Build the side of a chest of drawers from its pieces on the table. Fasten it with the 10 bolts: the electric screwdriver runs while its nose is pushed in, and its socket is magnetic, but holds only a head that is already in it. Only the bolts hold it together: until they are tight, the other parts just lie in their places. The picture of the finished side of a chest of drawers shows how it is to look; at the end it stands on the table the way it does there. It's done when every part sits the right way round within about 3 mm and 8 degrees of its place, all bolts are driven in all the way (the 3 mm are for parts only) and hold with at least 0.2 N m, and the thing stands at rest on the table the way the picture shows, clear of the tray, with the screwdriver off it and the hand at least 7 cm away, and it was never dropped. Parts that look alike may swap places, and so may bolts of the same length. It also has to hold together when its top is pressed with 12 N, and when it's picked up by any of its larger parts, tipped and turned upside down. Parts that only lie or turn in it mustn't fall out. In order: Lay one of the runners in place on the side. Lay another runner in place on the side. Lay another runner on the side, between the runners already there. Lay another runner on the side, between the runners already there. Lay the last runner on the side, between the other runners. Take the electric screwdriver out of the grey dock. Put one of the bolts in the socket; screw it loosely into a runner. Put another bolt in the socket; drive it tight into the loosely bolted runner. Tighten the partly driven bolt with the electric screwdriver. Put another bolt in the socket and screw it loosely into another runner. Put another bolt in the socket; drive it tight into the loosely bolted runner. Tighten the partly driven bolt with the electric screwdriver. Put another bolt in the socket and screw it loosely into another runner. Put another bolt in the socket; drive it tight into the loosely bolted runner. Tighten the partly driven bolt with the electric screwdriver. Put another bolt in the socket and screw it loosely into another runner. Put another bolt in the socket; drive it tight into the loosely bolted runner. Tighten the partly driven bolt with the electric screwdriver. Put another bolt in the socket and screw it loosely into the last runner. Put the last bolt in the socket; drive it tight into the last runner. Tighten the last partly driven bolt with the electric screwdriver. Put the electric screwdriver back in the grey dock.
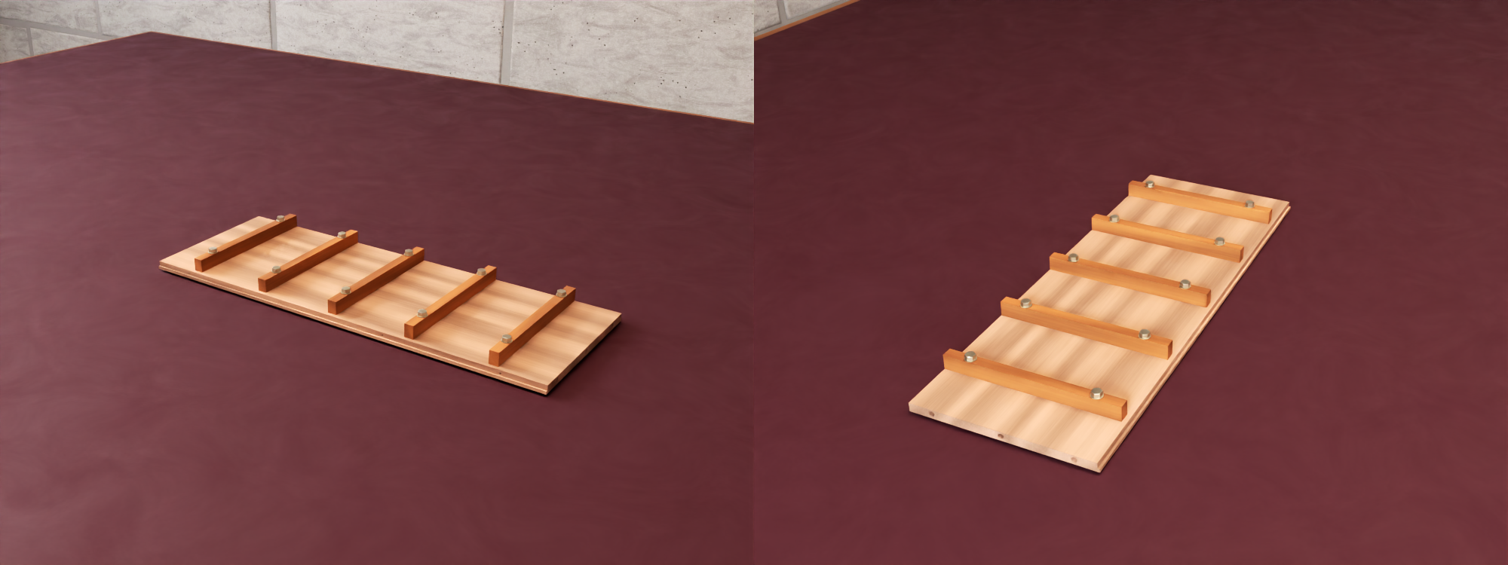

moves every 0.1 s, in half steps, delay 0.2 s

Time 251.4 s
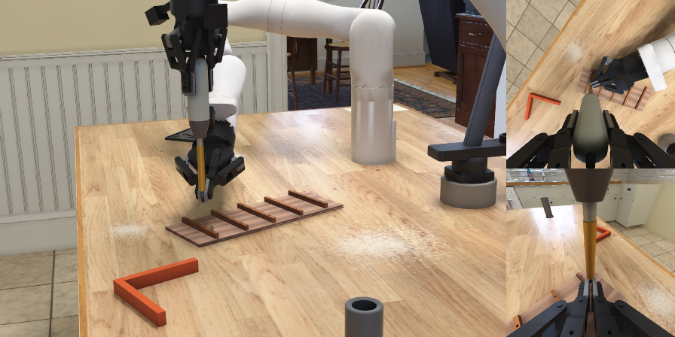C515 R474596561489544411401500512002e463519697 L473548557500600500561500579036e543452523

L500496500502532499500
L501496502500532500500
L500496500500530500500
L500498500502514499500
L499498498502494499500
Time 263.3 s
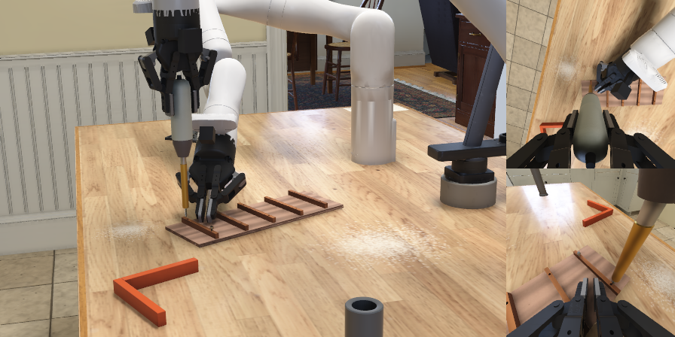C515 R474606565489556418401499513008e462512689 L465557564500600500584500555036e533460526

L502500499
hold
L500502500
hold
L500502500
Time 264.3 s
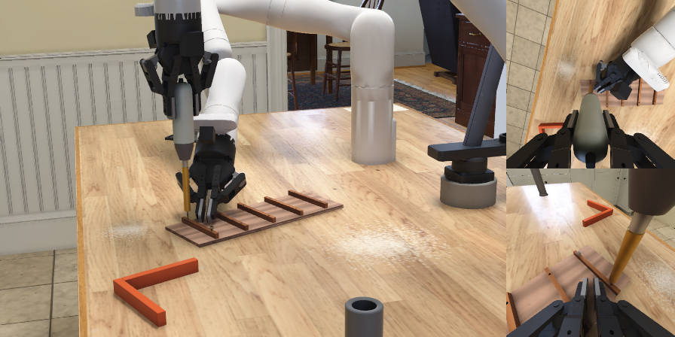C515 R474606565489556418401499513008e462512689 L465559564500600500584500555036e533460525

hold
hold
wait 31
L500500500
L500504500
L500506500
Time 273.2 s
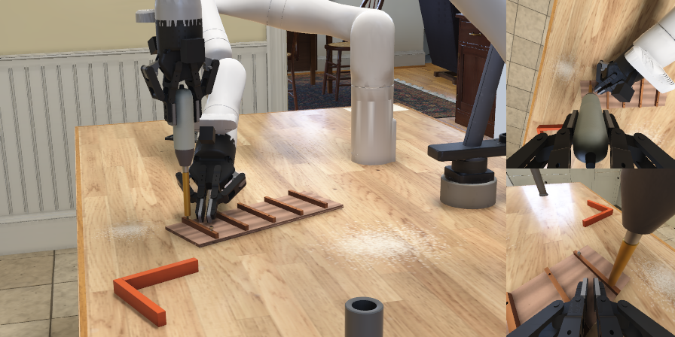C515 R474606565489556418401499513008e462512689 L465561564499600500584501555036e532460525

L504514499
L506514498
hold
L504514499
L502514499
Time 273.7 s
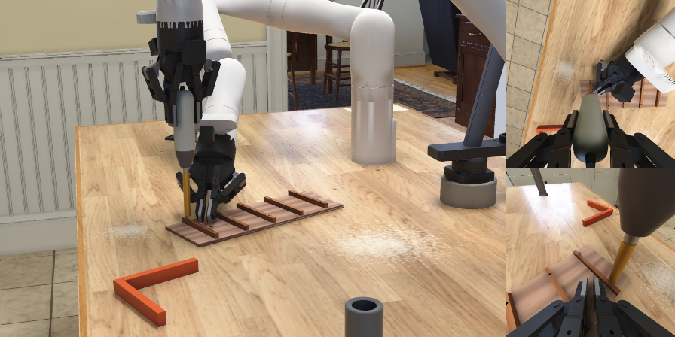C515 R474606565489556418401499513008e462512689 L466562563499600500584501555036e533460525

hold
L503514497
hold
hold
L505514496
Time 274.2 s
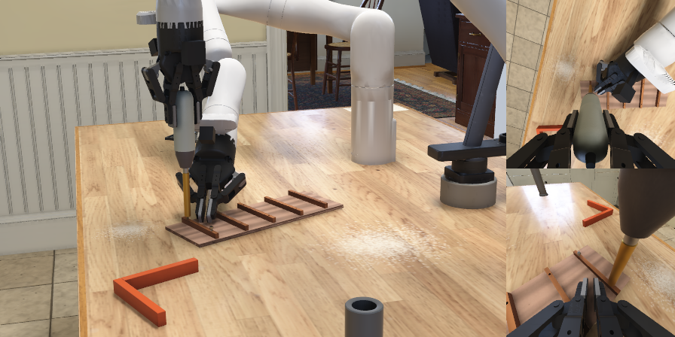C515 R474606565489556418401499513008e462512689 L466562563499600500584501555036e533460525

hold
L506514498
hold
L504516499
hold
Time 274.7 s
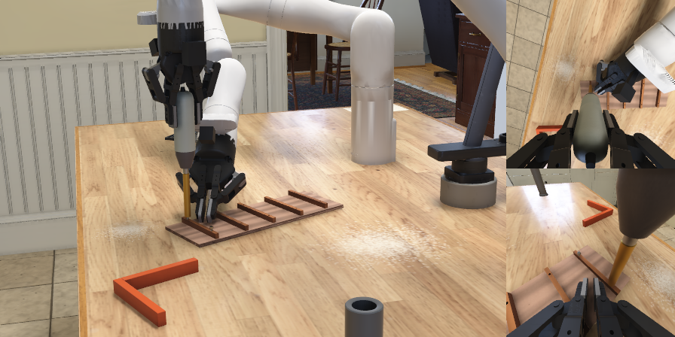C515 R474606565489556418401499513008e462512689 L466562563499600500584501555036e533459525

hold
hold
L504516499
hold
hold
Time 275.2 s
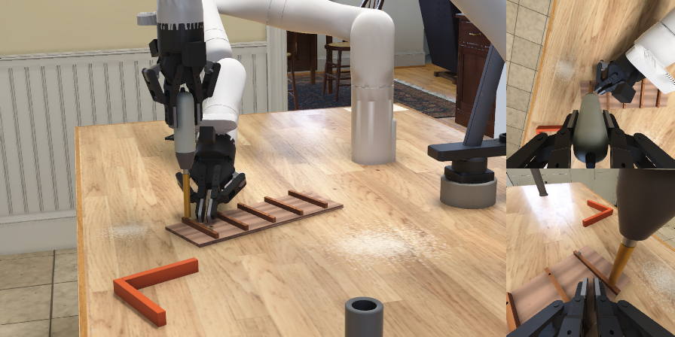C515 R474606565489556418401499513008e462512689 L466562563499600500584501555036e533460525

hold
hold
L503516497
hold
hold
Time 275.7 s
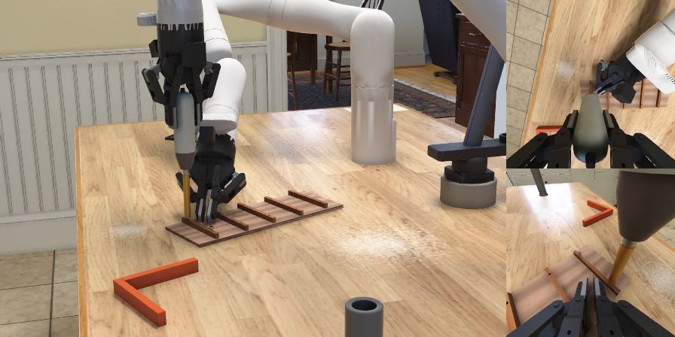C515 R474606565489556418401499513008e462512689 L466563563499600500584501555036e533460525

L504516499
hold
hold
hold
hold
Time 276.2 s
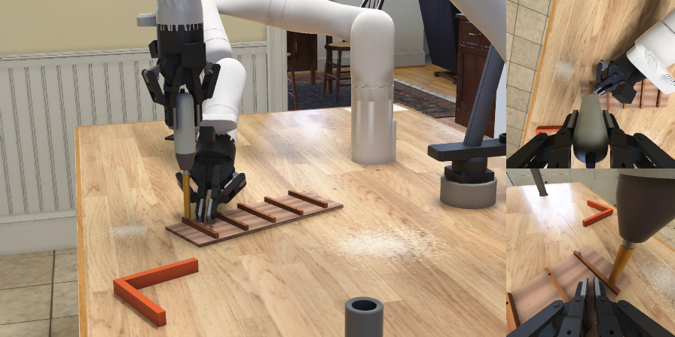C515 R474606565489556418401499513008e462512689 L466563563499600500584501555036e532460525

L504516499
hold
hold
L503516497
hold
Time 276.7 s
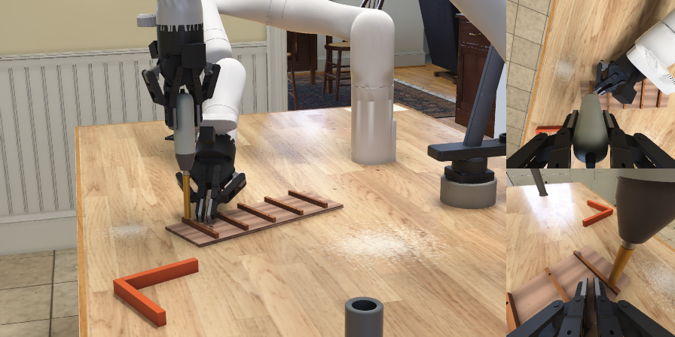C515 R474606565489556418401499513008e462512689 L466563563499600500584501555036e532460525

hold
L504516499
hold
hold
hold
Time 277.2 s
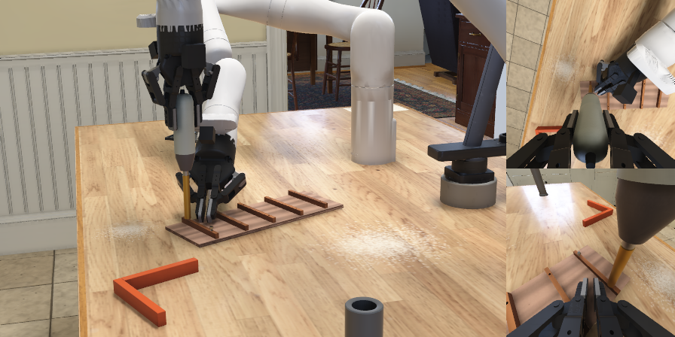C515 R474606565489556418401499513008e462512689 L466563563499600500584501555036e532460525

L504516499
hold
hold
L506518498
hold
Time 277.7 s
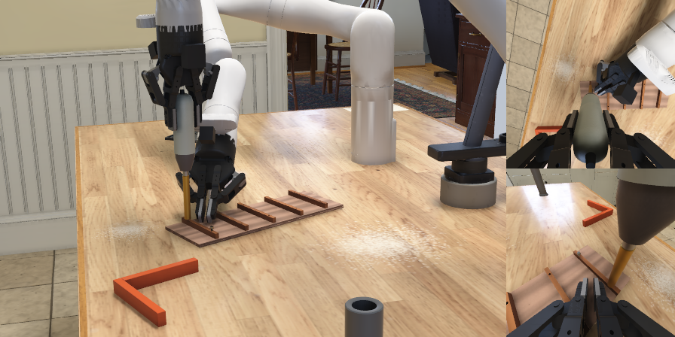C515 R474606565489556418401499513008e462512689 L466563563499600500583501555036e532460525

hold
L503516497
hold
hold
hold
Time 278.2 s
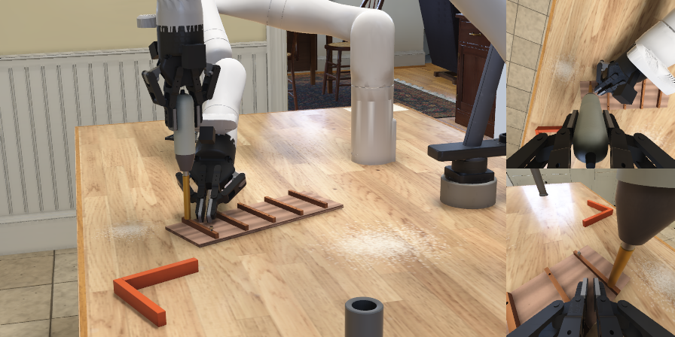C515 R474606565489556418401499513008e462512689 L466563563499600500584501555036e532460525

hold
hold
hold
Le488508489
hold
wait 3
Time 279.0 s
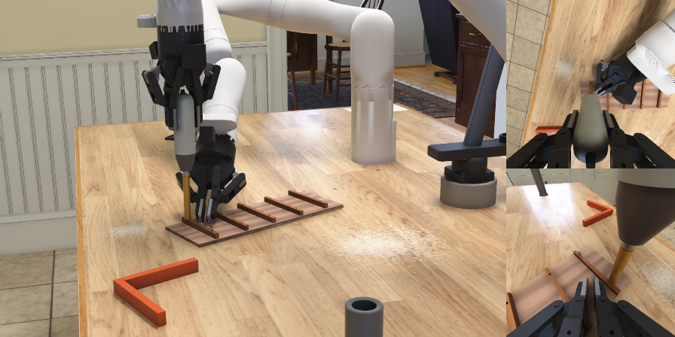C515 R474606565489556418401499513008e462512689 L466563564499600500584501555036e532460524

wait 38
L504514499
L502508499
L500500500
L498494501
L500488500
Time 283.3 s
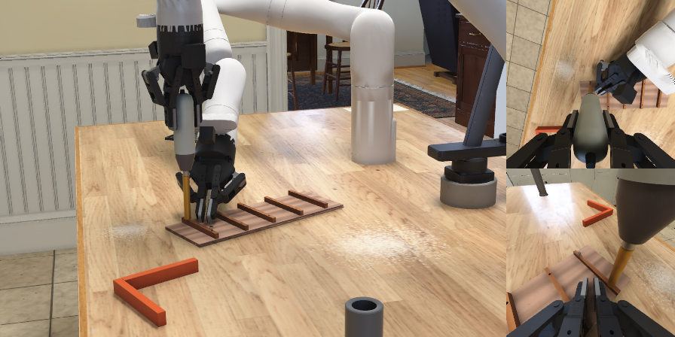C515 R474606565489556418401499513008e462512689 L466563563499600500584501555036e531460524

L500480500
L500472500
L500476500
R503508501 L503488497
R503502501 L510492484
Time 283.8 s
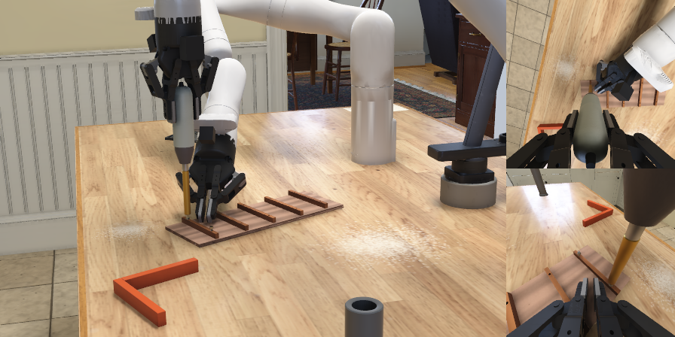C515 R474606565489556418401499513008e462512689 L465559563500600499584500555036e532460524

R504494499 L517494474
R506480494506500498500e509462482 L521496466
R512470486510500499500 L524498465
R520480472516500499500 L525498460
R526498469520500498500 L522500465
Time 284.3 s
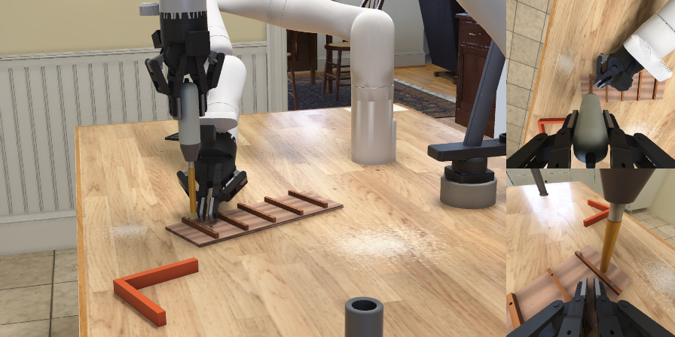C515 R475606565490557418401500513008e463508687 L468558559500600499584500555036e535457521

R517510475514500498500 L520498470
R507518489508502499500 L517500475
R503520497 L512500479
R501512497 L508504487
R499512503 L504504494
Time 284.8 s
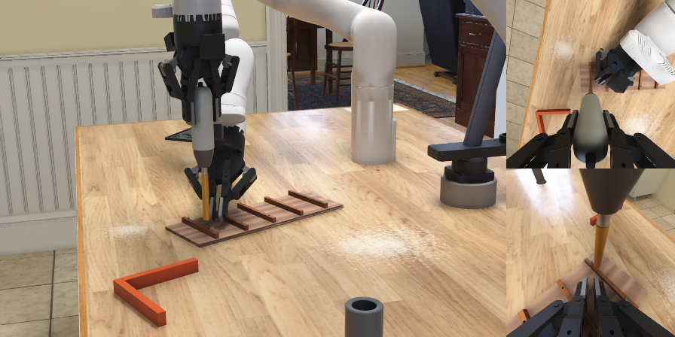C515 R479604560491567426401500513008e467493668 L474558551500600500584500555036e541452515

R501508502
R501510504 L500500500
L500498500
R501512504
L500498500
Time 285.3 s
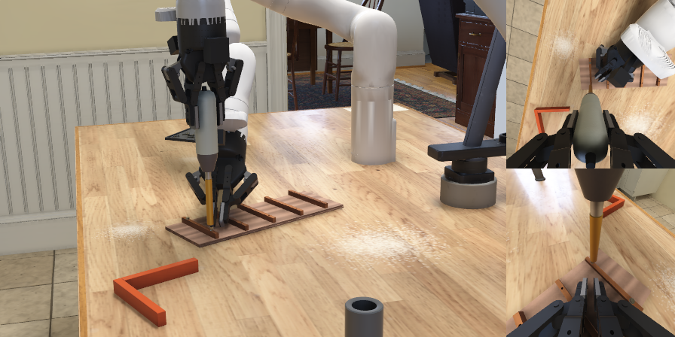C515 R479606559490567426401500513008e467495667 L476560548500600499584500555036e542452514

hold
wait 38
L502500499
L503500501
L503500501
L500500500
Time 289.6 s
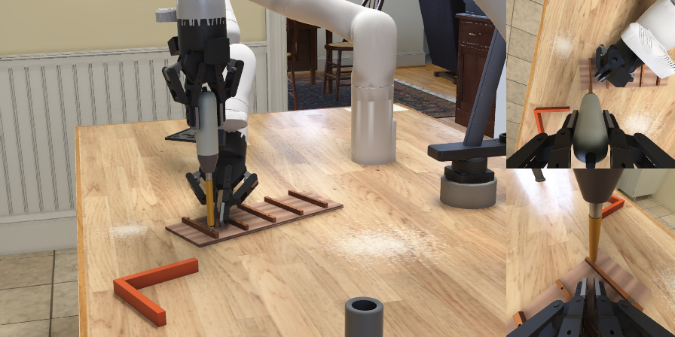C515 R479606559490567426401499513008e466495667 L476560548501600499584500555036e542452514

L500502500
hold
L500502500
hold
L502502499
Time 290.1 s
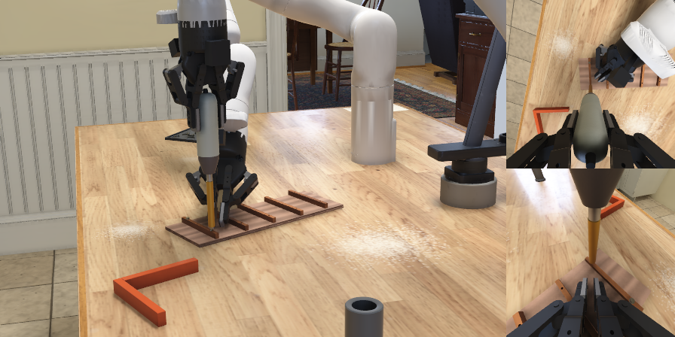C515 R479606559490567426401499513008e466495667 L476561548500600499584500555036e542452514

hold
hold
L500498500
hold
hold
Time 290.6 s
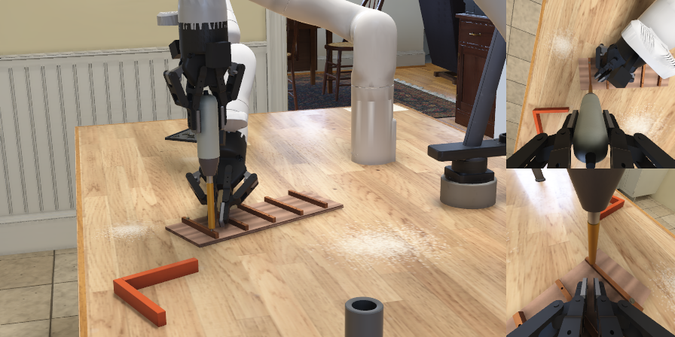C515 R479606559490567426401499513008e466495667 L476561548500600499584500555036e542452514

hold
hold
hold
hold
hold
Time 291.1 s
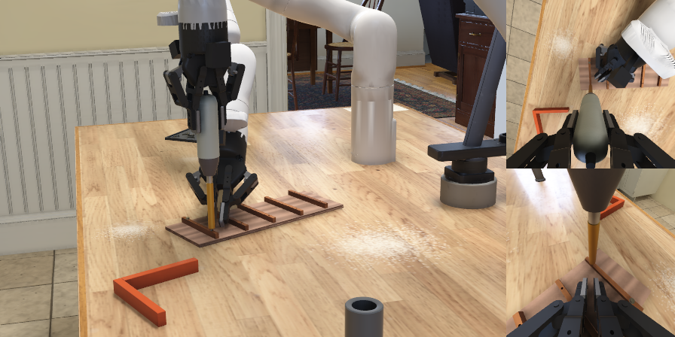C515 R479606559490567426401499513008e466495667 L476561548500600499584500555036e542452514

hold
hold
hold
hold
hold
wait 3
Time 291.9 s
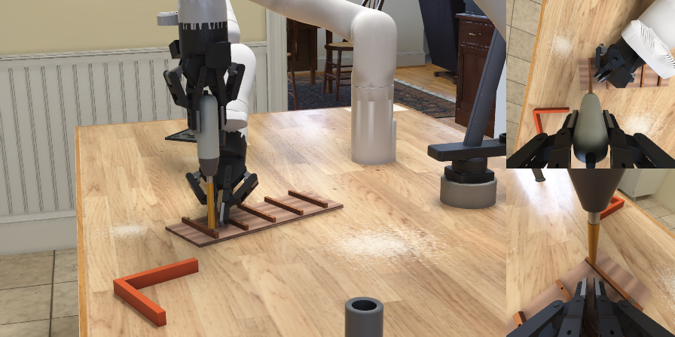C515 R479606559490567426401499513008e466495667 L476561548500600499584500555036e542452514

hold
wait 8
L502502499
L502508499
L504512499
L504514499
